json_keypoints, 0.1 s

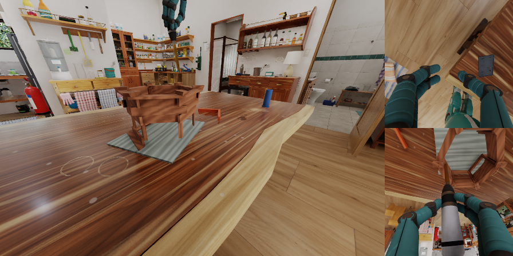R 625 -406 382, 34 20 -92, -46 89 2, 20, tips 0 -20 145, 12 17 146, -12 18 146. L 419 524 291, 0 0 -100, 55 -83 0, 33, tips 0 26 146, 12 -24 147, -12 -24 146. Base. Head -44 25. Camera 170 -64 242, 65 -63 -42, -70 -72 0
{"right": {"points": [583.7, -430.2, 491.6, 634.1, -423.7, 381.1, 615.5, -387.9, 382.0], "thumb": [0.0, -19.9, 144.7], "index": [11.5, 17.1, 146.1], "middle": [-11.5, 17.9, 145.9]}, "left": {"points": [419.7, 524.0, 411.3, 434.2, 501.4, 291.4, 404.8, 545.7, 291.3], "thumb": [0.0, 26.0, 145.8], "index": [11.5, -24.4, 147.1], "middle": [-11.5, -24.1, 146.3]}, "base": [0.0, 0.0, 0.000], "head": [-0.769, 0.435]}

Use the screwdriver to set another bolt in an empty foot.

{"right": {"points": [583.9, -456.3, 480.5, 643.2, -440.3, 376.6, 633.5, -417.0, 377.7], "thumb": [0.0, 4.1, 133.7], "index": [11.5, -2.4, 138.2], "middle": [-11.5, -4.4, 136.1]}, "left": {"points": [419.2, 524.5, 411.9, 433.8, 501.9, 292.0, 404.4, 546.1, 291.8], "thumb": [0.0, 25.9, 145.9], "index": [11.5, -24.5, 147.0], "middle": [-11.5, -24.0, 146.3]}, "base": [-0.1, 0.1, 0.000]}
